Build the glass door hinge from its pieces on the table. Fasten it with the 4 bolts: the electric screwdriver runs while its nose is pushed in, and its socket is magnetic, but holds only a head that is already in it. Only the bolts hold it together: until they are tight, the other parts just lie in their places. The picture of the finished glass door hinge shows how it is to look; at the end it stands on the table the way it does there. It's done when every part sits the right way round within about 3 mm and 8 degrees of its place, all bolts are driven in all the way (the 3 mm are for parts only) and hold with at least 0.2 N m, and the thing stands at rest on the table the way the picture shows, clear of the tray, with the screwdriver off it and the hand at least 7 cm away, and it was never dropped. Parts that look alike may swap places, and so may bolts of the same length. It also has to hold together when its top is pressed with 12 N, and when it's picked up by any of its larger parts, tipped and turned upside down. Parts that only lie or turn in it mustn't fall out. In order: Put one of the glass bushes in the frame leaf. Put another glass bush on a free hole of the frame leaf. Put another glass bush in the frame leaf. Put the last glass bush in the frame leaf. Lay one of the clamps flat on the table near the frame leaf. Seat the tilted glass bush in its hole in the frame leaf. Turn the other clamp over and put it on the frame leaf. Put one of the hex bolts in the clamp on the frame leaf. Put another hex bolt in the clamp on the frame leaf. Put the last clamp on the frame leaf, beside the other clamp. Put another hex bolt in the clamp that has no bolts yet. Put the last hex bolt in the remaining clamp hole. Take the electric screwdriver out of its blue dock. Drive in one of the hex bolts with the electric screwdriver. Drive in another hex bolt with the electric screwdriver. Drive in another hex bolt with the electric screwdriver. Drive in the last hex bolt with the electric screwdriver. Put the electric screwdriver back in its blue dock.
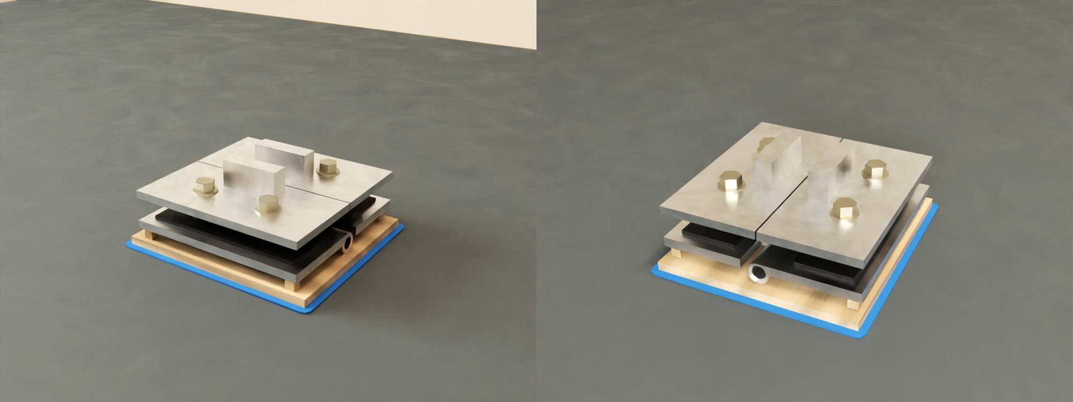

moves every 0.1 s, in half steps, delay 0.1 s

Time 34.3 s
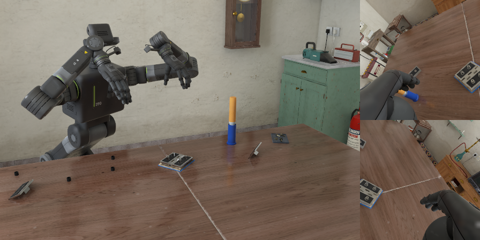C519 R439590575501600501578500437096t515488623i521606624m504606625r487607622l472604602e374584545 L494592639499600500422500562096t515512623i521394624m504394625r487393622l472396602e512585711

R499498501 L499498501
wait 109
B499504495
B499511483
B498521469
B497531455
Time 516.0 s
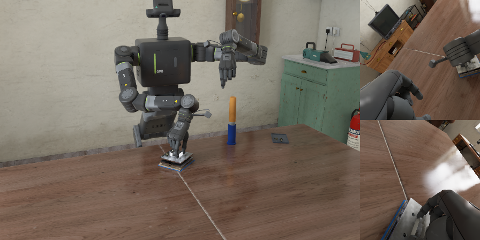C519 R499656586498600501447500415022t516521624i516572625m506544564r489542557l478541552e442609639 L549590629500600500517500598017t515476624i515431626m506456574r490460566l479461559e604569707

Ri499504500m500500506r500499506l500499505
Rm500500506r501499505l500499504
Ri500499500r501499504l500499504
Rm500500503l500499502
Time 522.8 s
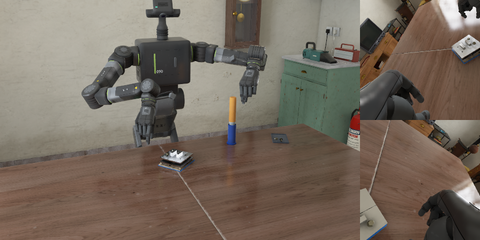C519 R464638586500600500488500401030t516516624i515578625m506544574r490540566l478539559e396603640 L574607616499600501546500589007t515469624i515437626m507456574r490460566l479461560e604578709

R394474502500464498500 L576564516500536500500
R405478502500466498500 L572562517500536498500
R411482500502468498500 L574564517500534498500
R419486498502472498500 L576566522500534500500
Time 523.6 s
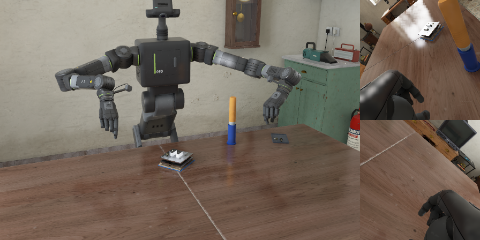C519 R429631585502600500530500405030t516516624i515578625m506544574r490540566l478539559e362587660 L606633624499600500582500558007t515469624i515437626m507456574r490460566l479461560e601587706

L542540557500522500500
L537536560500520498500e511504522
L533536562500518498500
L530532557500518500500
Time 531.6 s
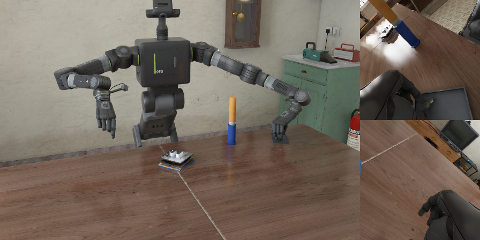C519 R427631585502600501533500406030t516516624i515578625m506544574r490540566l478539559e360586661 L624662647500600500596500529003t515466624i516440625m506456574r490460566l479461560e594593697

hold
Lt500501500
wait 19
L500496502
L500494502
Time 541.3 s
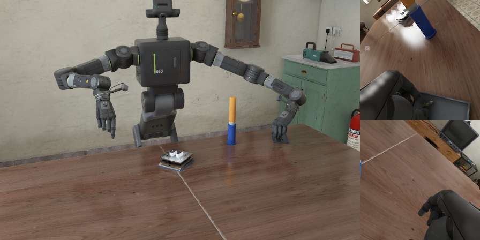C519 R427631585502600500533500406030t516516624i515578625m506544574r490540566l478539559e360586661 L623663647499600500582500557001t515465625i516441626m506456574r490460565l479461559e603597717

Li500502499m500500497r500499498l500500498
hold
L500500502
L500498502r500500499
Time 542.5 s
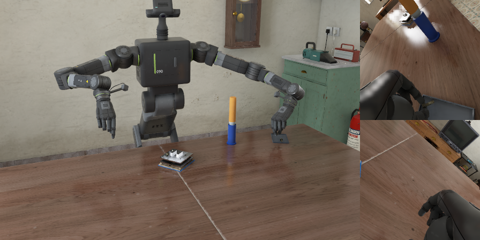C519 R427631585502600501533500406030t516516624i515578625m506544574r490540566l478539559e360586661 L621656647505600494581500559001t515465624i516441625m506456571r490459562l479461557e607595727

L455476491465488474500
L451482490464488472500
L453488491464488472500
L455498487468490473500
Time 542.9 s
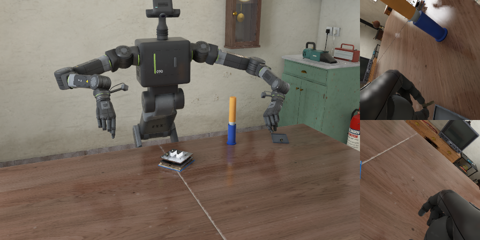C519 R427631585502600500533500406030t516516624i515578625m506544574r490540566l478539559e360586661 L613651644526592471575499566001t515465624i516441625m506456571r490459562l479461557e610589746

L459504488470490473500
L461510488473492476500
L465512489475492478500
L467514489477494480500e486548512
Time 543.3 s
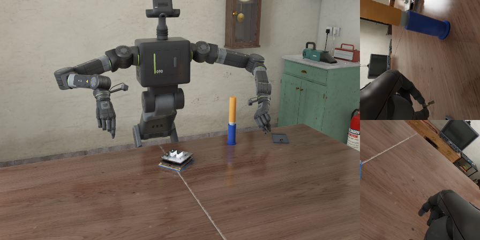C519 R427631585502600500533500406030t516516624i515578625m506544574r490540566l478539559e360586661 L605652641544578456570500571001t515465624i516441625m506456571r490459562l479461557e610590750

L469518489477492478500
L469526489477490476500
L475528490481490477500
L481528493487494482500
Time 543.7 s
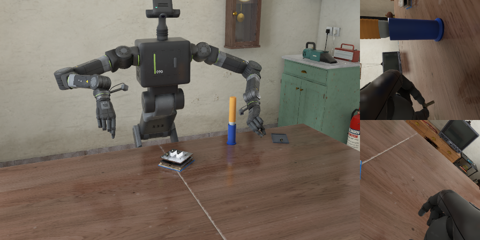C519 R427631585502600500533500406030t516516624i515578625m506544574r490540566l478539559e360587661 L599656638557563448566501575001t515465624i516441625m506456571r490459562l479461557e603606753

L492522497492496489500
L498516500
L502510502
hold
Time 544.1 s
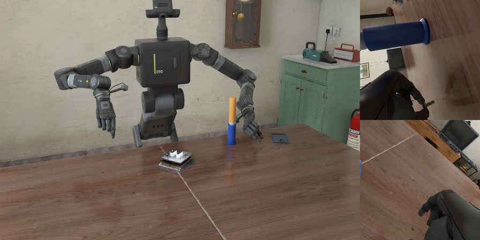C519 R427631585502600500533500406030t516516624i515578625m506544574r490540566l478539559e360587661 L597660637563557447564501577001t515465624i516441625m506456571r490459562l479461557e599613754

hold
hold
hold
Lt500497500
Li500503499m500500499l500499499
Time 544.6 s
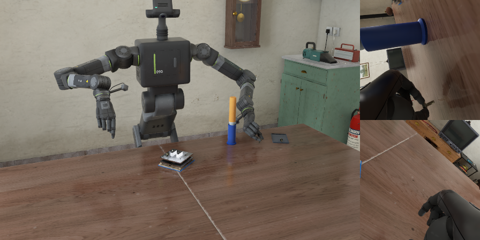C519 R427631585502600500533500406030t516516624i515578625m506544574r490540566l478539559e360587661 L597661637563557447564501576001t515465624i516441625m506456571r490459562l479461557e599613754

L500500500t500496499m500500498r500500499
L500502500l500499499
L500504500r500500499
L500504502l500500499
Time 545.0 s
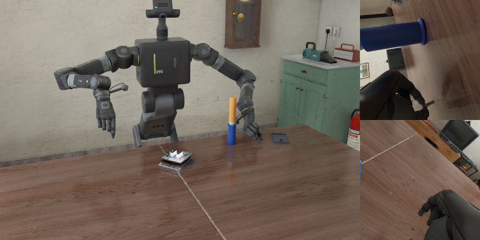C519 R427631585502600500533500406030t516516624i515578625m506544574r490540566l478539559e360587661 L597661637563557447564501576001t515465624i516442625m506456569r490459562l479460556e599613754

L497502504m500500499
L495500505
L495498507r500499499
L495496505503500505500
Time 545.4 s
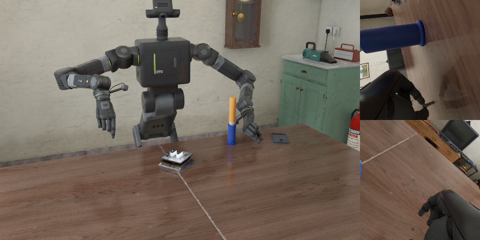C519 R427631585502600500533500406030t516516624i515578625m506544574r490540566l478539559e360587661 L597662638563557447564501576001t515465624i516442625m506456569r490459561l478460555e599614755

L498496502510500512500
L500496498517500521500
L505496497522500526500
L507494497524500528500
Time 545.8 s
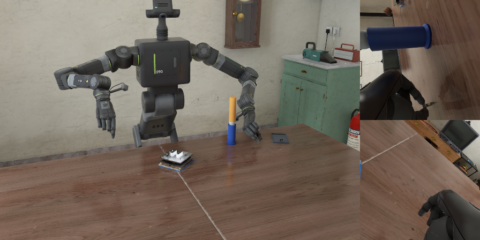C519 R427631585502600500533500406030t516516624i515578625m506544574r490540566l478539559e360587661 L596661638555569453564501577001t514464624i516442625m506456569r490458560l478460555e604606751

L507494497526500530500
L505496497525500532500
L505496497525500532500e509480471
L504496499526500530500
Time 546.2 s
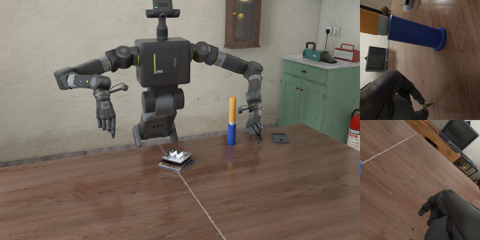C519 R427631585502600500533500406030t516516624i515578625m506544574r490540566l478539559e360587661 L597661638539586467564500577000t514464624i516442625m506456569r490458560l478460555e607598744

L502496498526500530500
L500496498522500528500t502497499
L498498498517500523500
L500498498510500514500
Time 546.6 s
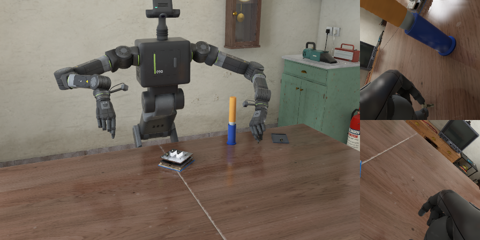C519 R427631585502600500533500406030t516516624i515578625m506544574r490540566l478539559e360587661 L597661638521596482564500577000t515464624i516442625m506456569r490458560l478460555e607598739

hold
hold
hold
hold
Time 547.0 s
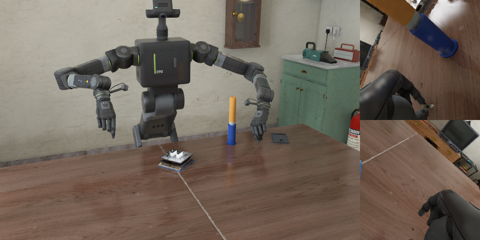C519 R427631585502600500533500406030t516516624i515578625m506544574r490540566l478539559e360587661 L597661638519597483564501577000t515464624i516442625m506456569r490458560l478460555e607599738

hold
hold
hold
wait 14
L500498502
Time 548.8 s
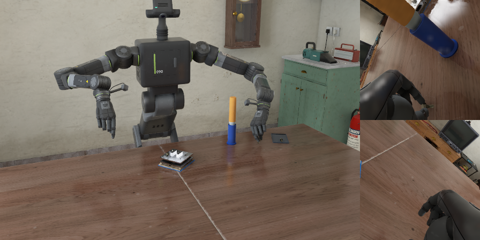C519 R427631585502600500533500406030t516516624i515578625m506544574r490540566l478539559e360587661 L597661638519597483564501577000t515464624i516442625m506456569r490458560l478460555e607599738

L500492502
L502484502
L502472500
L502460500
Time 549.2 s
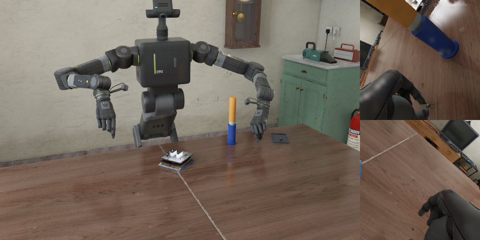C519 R427631585502600500533500406030t516516624i515578625m506544574r490540566l478539559e360587661 L597659638519597483564501577000t516464624i516442625m506456569r490458560l478460555e607598738

L500438500
L500420500
L502404498
L500398500
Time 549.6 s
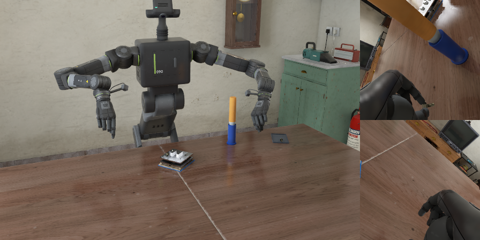C519 R427631585502600500533500406030t516516624i515578625m506544574r490540566l478539559e360587661 L597643638519597483564501577000t516464624i516442625m506456569r490458560l478460555e609593739

L498388500
L496388501
L496386501e508464489
L497384504
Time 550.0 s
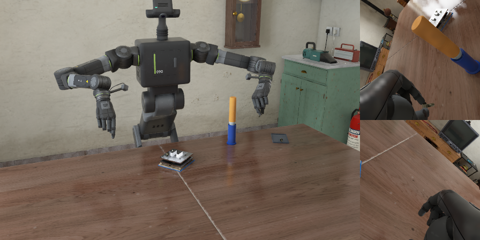C519 R427631585502600500533500406030t516516624i515578625m506544574r490540566l478539559e360587661 L597624638519597483564501577000t516464624i516442625m506456569r490458560l478460555e610588738

L501382506
L499384506
L492392501500500498500t500497499
L479408493
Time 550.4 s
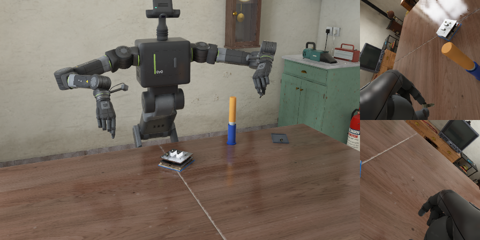C519 R427631585502600500533500406030t516516624i515578625m506544574r490540566l478539559e360587661 L596597638520597483564500577000t516464624i516442625m506456569r490458560l478460555e611580733

L461428480501498496500
L442452469501496492500
L420476457500496490500
L408492452500496488500
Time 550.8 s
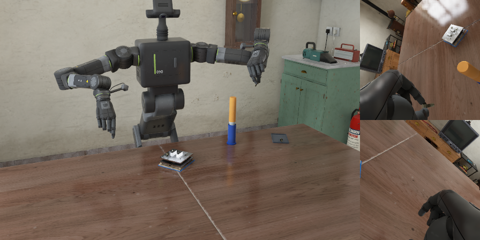C519 R427631585502600500533500406030t516516624i515578625m506544574r490540566l478539559e360587661 L585587632524596484562497578000t515464624i516442625m506456569r490458560l478460555e609578721

L403500447498496488500e472492421
L403502449498494488500
L398500450498494488500
L398498452500496488500
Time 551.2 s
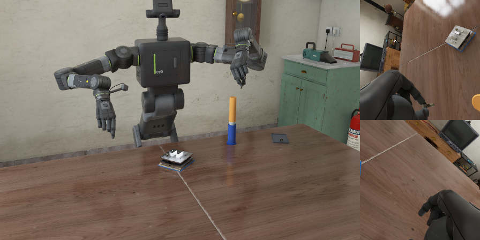C519 R427631585502600500533500406030t516516624i515578625m506544574r490540566l478539559e360587661 L568587622532593485559493580000t515464624i516442625m506456569r490458560l478460555e604576708

L398496454500496488500
L400498454500496488500
L400496452500496488500t500497500
L402498453500498488500
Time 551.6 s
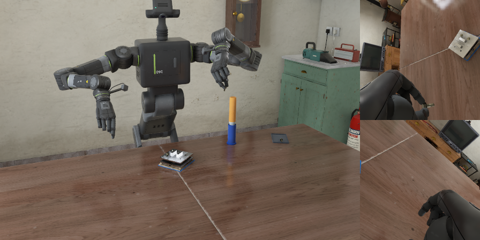C519 R427631585502600501533500406030t516516624i515578625m506544574r490540566l478539559e360587661 L547587612541590486556487582000t515464624i516442625m506456569r490458560l478460555e592573690

L404500453498498488500e419474433
L408506453498496488500
L413514458500496490500
L426528466499498492500
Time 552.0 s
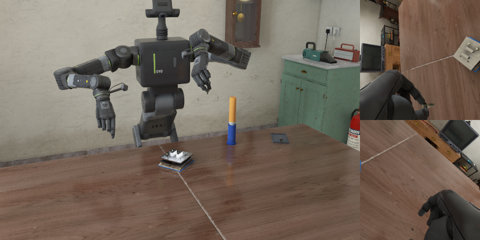C519 R427631585502600500533500406030t516516624i515578625m506544574r490540566l478539559e360586661 L525588601550586488552481583000t515464624i516442625m506456569r490458560l478460555e571568672

L445542473499500494500
L463556480499500494500
L474568488
L475576490498500498500
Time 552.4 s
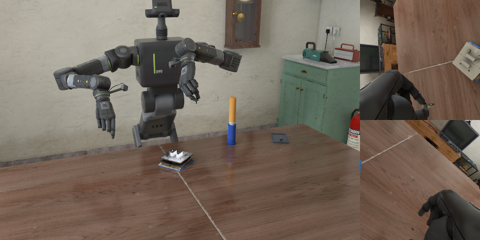C519 R427631585502600501533500406030t516516624i515578625m506544574r490540566l478539559e361586661 L516597596554584488551479584000t515464624i516442625m506456569r490458560l478460555e563570669

L476580488500500498500
L474576486500500498500e471530491
L478574486
L481572489498500498500
